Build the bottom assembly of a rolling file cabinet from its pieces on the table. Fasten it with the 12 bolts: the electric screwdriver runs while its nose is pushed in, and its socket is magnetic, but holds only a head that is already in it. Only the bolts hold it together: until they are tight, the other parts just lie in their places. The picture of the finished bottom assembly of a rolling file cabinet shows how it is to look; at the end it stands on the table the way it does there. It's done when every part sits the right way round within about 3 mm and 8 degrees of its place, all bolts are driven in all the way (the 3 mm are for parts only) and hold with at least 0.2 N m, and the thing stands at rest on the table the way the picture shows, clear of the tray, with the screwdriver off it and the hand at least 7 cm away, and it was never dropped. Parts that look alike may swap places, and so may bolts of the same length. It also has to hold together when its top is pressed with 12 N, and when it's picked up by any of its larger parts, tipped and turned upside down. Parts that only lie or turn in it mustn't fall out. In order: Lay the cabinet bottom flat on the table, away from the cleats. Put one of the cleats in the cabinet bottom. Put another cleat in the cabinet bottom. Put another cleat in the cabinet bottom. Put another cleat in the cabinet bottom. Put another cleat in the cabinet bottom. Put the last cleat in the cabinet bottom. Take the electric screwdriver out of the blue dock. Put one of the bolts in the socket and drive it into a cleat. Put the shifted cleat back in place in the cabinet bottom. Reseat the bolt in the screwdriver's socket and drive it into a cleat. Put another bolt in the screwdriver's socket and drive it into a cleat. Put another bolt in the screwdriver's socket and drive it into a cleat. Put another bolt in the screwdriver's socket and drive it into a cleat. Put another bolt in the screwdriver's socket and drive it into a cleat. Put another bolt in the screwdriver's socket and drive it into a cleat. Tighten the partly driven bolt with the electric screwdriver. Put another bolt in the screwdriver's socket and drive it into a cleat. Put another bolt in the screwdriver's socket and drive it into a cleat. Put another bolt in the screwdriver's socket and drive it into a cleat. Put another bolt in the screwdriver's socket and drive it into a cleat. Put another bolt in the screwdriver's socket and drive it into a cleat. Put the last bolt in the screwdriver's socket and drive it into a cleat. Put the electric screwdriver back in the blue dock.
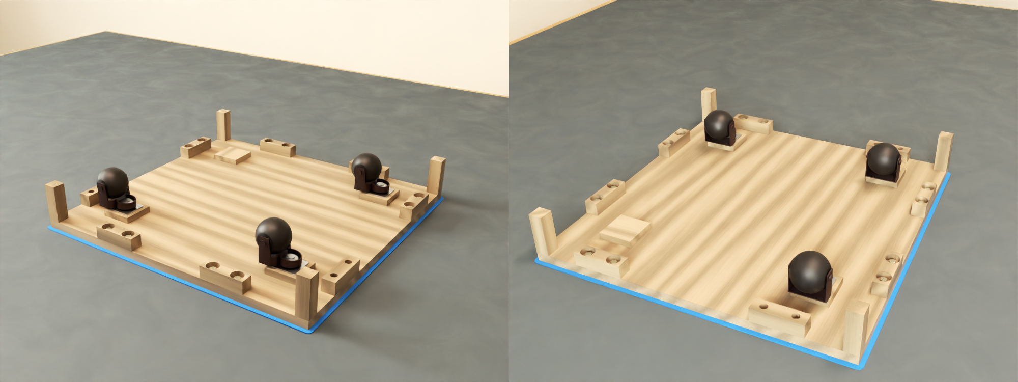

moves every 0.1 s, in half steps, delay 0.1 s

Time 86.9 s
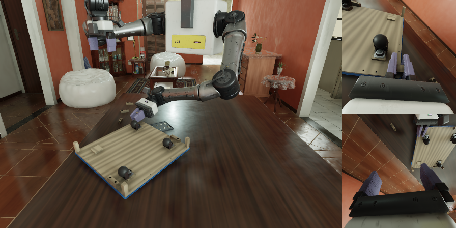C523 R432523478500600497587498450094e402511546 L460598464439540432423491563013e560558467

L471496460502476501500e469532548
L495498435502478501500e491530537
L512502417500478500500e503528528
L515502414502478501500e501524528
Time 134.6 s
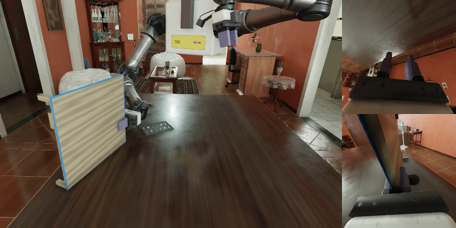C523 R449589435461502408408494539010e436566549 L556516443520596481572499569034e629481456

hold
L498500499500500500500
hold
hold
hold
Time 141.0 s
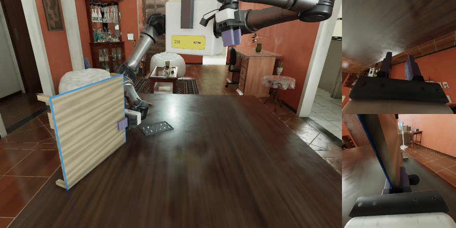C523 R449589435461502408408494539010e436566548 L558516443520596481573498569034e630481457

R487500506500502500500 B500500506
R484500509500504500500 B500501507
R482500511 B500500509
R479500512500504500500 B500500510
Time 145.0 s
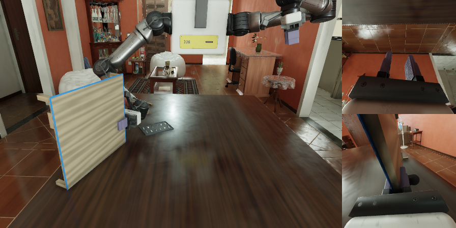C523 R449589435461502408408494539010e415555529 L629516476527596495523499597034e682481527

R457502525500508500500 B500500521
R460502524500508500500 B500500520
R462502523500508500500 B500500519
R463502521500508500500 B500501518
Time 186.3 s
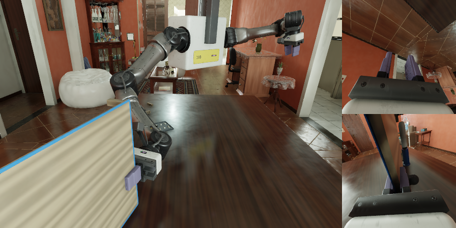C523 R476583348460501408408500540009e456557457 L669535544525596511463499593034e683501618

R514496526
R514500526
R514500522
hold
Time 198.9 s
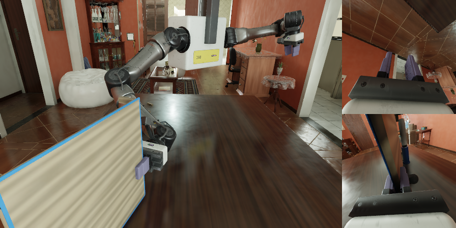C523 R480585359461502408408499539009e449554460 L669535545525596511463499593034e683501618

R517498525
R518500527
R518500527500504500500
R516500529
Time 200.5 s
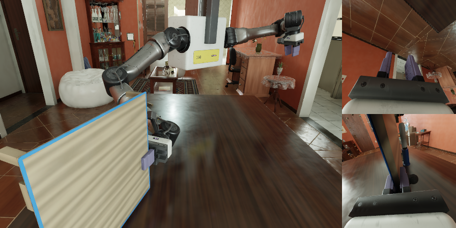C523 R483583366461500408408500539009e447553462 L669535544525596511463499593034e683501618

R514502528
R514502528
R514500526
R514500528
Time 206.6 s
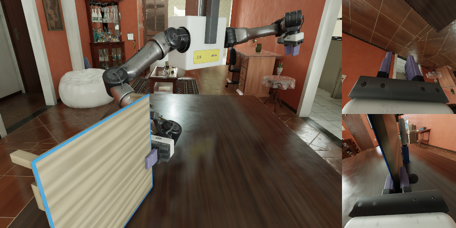C523 R485586370461502408408499539010e447554462 L669535545525596512463498593034e683501618

R497506490500498500504
hold
hold
R499506496
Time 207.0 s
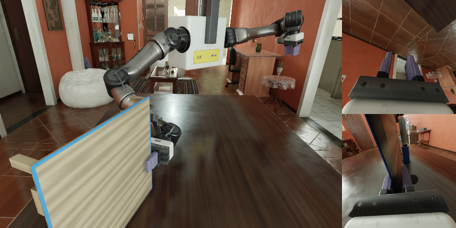C523 R484587368461501408408499539022e448555462 L669535545525596512463498593034e683501618

R496516488
R495520484501500498486
R496514488
hold
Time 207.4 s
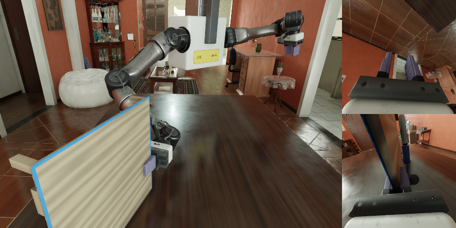C523 R483589366461501408408499539010e449556462 L669535545525596512463498593034e683501618

hold
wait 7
R499506496
R498500495
R498496495
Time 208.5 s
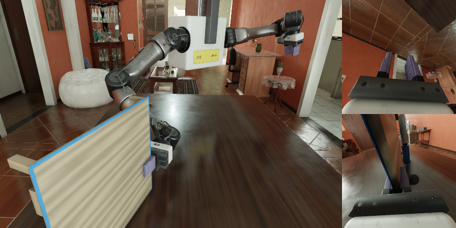C523 R483589366461501408408499539010e449556462 L669535545525596512463498593034e683501618

R499494497500500500500
R499492502
R502492507
R503494510
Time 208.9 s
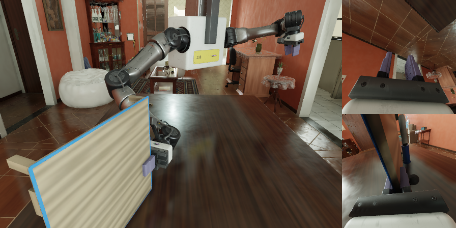C523 R483588366461502408408499539010e449556462 L669535545525596512463498593034e683501618

R505496510
R508496513498502499500
R509496516
R512494521
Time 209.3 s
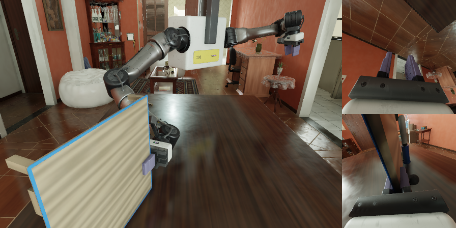C523 R483587366461502408408500539010e448555462 L669535545525596511463499593034e683501618

R512498525
R514498528
R516500529
R516500529502504501500
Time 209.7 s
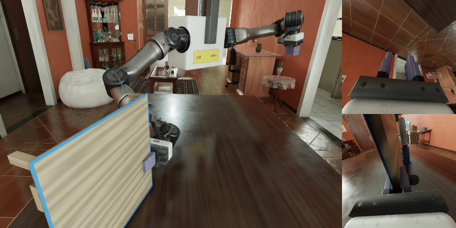C523 R484586368461501408408500539010e447555462 L669535544525596511463499593034e683501618

R511502523
R510502525
R511502529
R515500531
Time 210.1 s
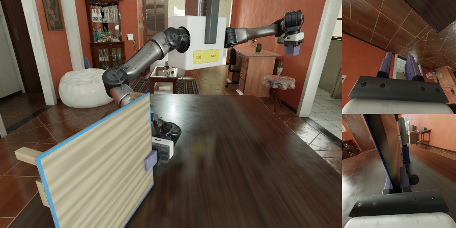C523 R484587370461501408408500539010e447555463 L669535544525596511463499593034e683501618

R516500529
R516500529
R516502529
R516502529500506500500
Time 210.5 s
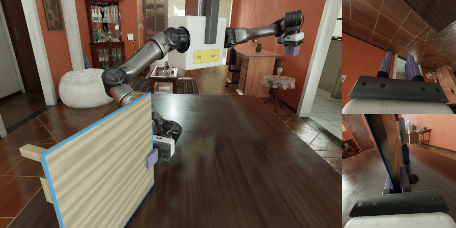C523 R485586372461502408408500539010e446554463 L669535544525596511463499593034e683501618

R514502528
R514502528
R513502530
R515502531
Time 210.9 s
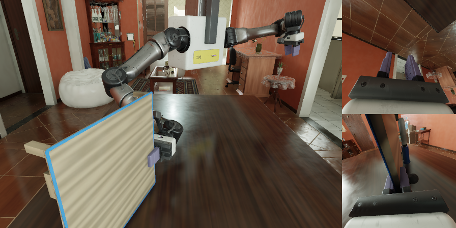C523 R486586374461501408408500539010e446555463 L669535544525596511463499593034e683501618

R514502532
R515502531
R515502531
R515504531
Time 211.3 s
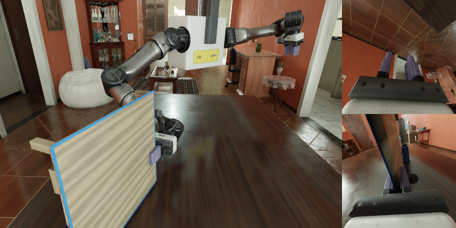C523 R487586376461501408408500539009e445554463 L669535544525596511463499593034e683501618

R515502531
R516502533
R516504533
R514504532
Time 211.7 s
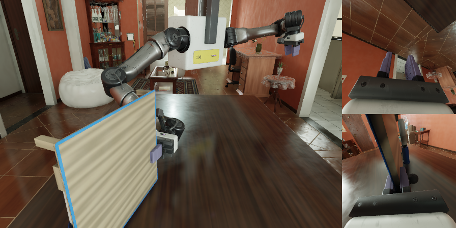C523 R488586378461501408408500539009e445554464 L669535544525596511463499593034e683501618

R514502532
R515502531
R514500532
R514500534
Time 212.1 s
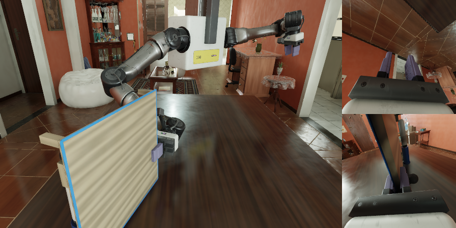C523 R488586379461500408408500539010e445554464 L669535544525596511463499593034e683501618

R515502535
R516504533
R516500533
R516500533
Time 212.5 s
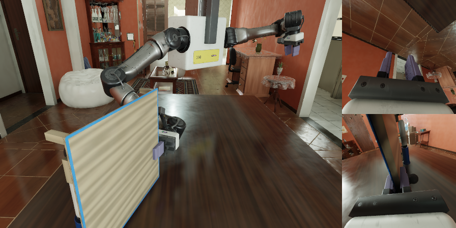C523 R489585382461500408408500539010e444554464 L669535544525596511463499593034e683501618

R516502533
R516504533
R516502533
R514502532
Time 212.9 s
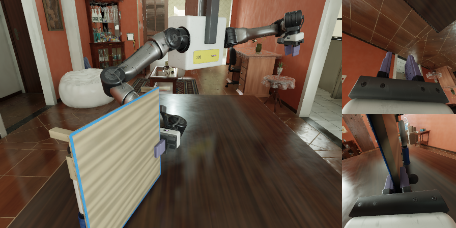C523 R490585384461500408408500539010e444554465 L669535544525596511463499593034e683501618

R513502530
R512502527
R512500527
R514502532
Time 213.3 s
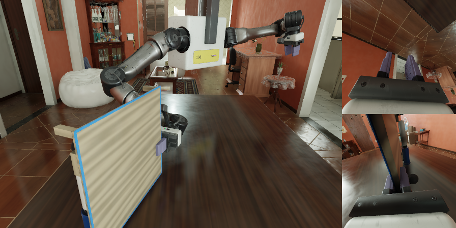C523 R491585386461500408408500539010e444554465 L669535544525596511463499593034e683501618

R514502532
R514502532
hold
hold
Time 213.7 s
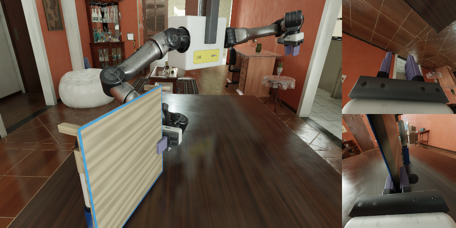C523 R492585388461501408408500539009e443554465 L669535544525596511463499593034e683501618

hold
hold
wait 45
R507504511
R503508503502502501500
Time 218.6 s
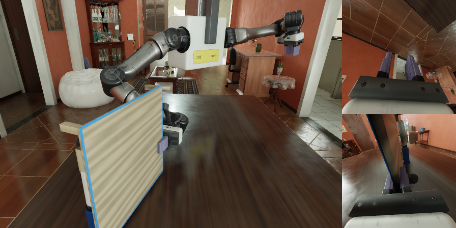C523 R492585389461501408408500539010e443554465 L669535545525596511463499593034e683501618

R499510496
R496508488503500499515
R494506487501498498504
hold
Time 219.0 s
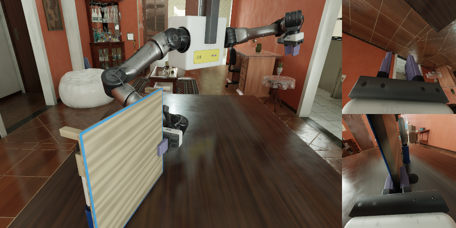C523 R492587387461501408408499539010e444555465 L669535545525596512463498593034e683501618

R499502497500500500500
hold
R499506496
R494514487500500500486
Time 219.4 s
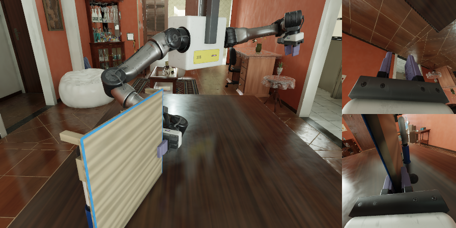C523 R491587387461501408408499539014e444555465 L669535545525596512463498593034e683501618

R494514485
R497510490
hold
hold
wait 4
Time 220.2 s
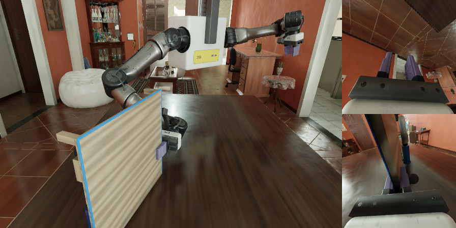C523 R491588385461501408408499539010e444556465 L669535545525596512463498593034e683501618

hold
R496508494
R496504492
R496498492
R498496495
R499494497
R501494503
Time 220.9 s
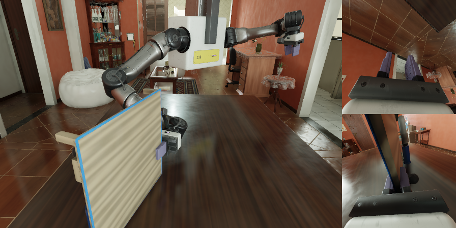C523 R491588385461501408408499539010e444555465 L669535545525596512463498593034e683501618

R502496507
R505498510500502500500
R505498510
R505498510
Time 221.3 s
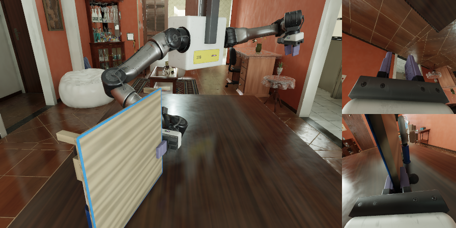C523 R491588386461502408408499539010e444555465 L669535545525596512463498593034e683501618

R506496513
R509498516498502499500
R510498520
R513498524
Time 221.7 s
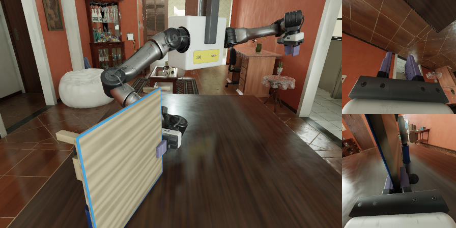C523 R491587386461502408408500539010e444555465 L669535545525596511463499593034e683501618

R514498526500504500500
R516496527
R517498529
R517498529
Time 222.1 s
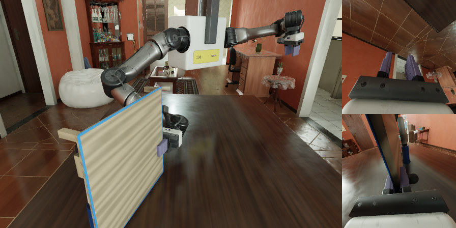C523 R492587388460502408408500540009e444556465 L669535544525596511463499593034e683501618

R513500524
R512498521500504500500
R513500524
R516500529
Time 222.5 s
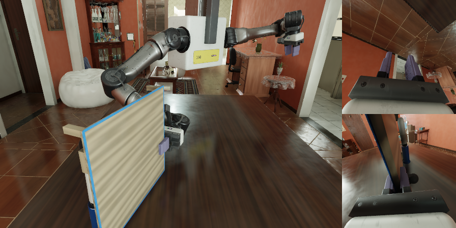C523 R493587390460501408408500540010e444556465 L669535544525596511463499593034e683501618

R517500529
R517502529
R519504530
R519504530e510506497
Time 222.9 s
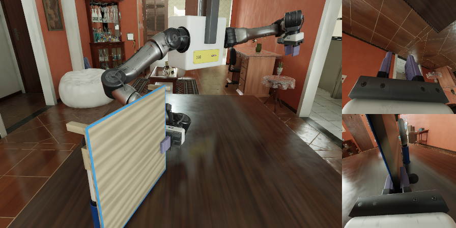C523 R494586391459501409409500541009e444557466 L669535544525596511463499593034e683501618

R517502529503504499500
R514500526503504499500
R516500529
R515502531
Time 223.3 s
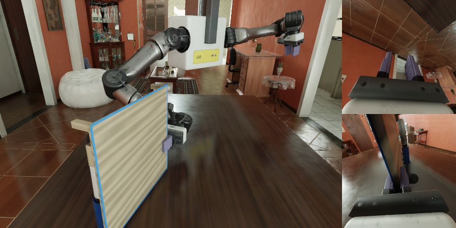C523 R495586393459500409409499541009e445557465 L669535544525596511463499593034e683501618

R514502532
R516504533
R517504531503506499500
R515504531
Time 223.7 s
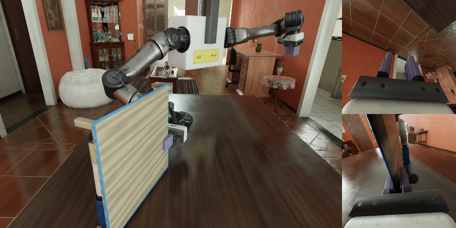C523 R496586395459500409409500541009e445557466 L669535544525596511463499593034e683501618

R515502531
R516500533
R516500533
R516502533
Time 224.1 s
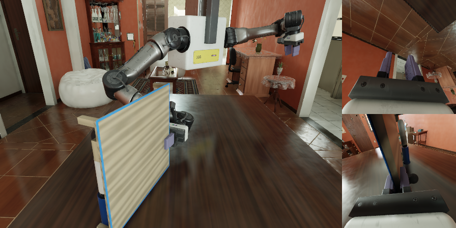C523 R497586397458500409409500542010e445558466 L669535544525596511463499593034e683501618

R514502532
R513502530
R511502529
R512502527
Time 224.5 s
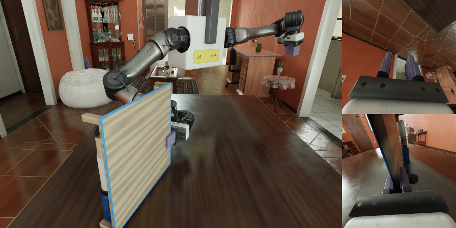C523 R498586399458500409409500542010e445558466 L669535544525596511463499593034e683501618

R513502530
R515502531
R514502532
R514502532
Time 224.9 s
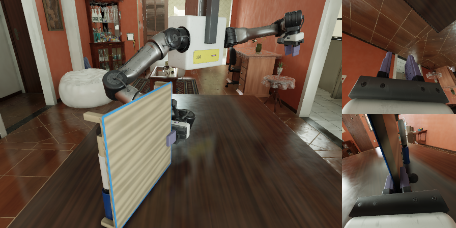C523 R499586401458501409409500542010e445558466 L669535544525596511463499593034e683501618

R514500532
R514500532
R514502532
R514502532
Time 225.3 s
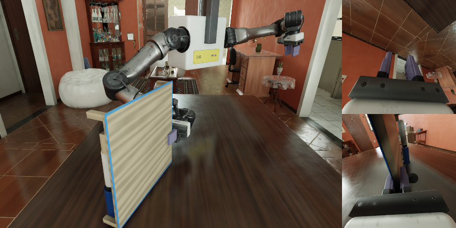C523 R499586403458500409409500542010e445559466 L669535544525596511463499593034e683501618

R516502533
R516502533
R514502532
R515500531
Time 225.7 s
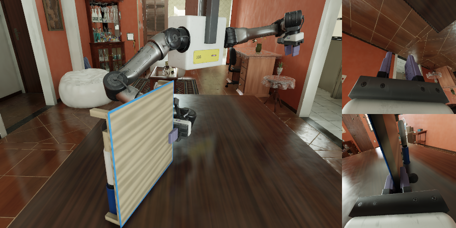C523 R500585405458500409409500542009e445559467 L669535544525596511463499593034e683501618

R513500530
R514500532
R514500532
R515502531
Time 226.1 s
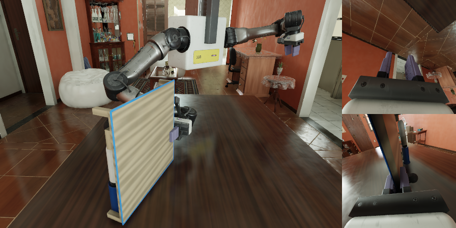C523 R501585407458501409409500542009e445560467 L669535544525596511463499593034e683501618

R513500530
R513500530
R513500530
R513502530
